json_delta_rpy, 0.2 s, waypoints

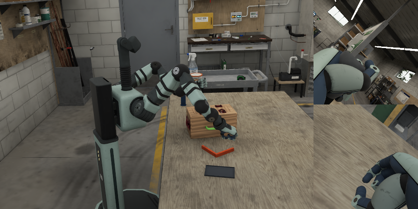R 402 -522 143, 14 26 -96, 87 -50 0, 2, tips 15 29 90, 15 51 92, 5 37 62, -8 34 56. L 465 -206 362, -11 -95 30, -98 5 -22, 0, tips 33 -54 86, 16 -30 64, 5 -28 60, -8 -26 54. Base. Camera -539 -1699 892, 39 85 -34, 90 -43 -5

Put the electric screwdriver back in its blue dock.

{"right": {"position": {"x": 1.6, "y": -0.7, "z": -0.5}, "thumb": {"thumb_x": 0.0, "thumb_y": -0.1, "thumb_z": 0.0}, "index": {"index_x": -0.2, "index_y": -0.9, "index_z": -0.5}, "middle": {"middle_x": -0.1, "middle_y": 0.2, "middle_z": -0.7}, "ring": {"ring_x": 0.0, "ring_y": 0.0, "ring_z": 0.1}}, "left": {"position": {"x": 1.8, "y": -1.2, "z": -7.3}, "rotation": {"roll": -1.3, "pitch": 0.2, "yaw": -0.1}, "thumb": {"thumb_x": -3.5, "thumb_y": -10.0, "thumb_z": -5.8}, "index": {"index_x": 0.2, "index_y": -6.9, "index_z": -21.0}, "middle": {"middle_x": 0.8, "middle_y": -9.9, "middle_z": -15.8}, "ring": {"ring_x": 0.5, "ring_y": -11.0, "ring_z": -12.5}}, "base": {"forward": -0.1, "left": 0.2, "turn_left": 0.0}}
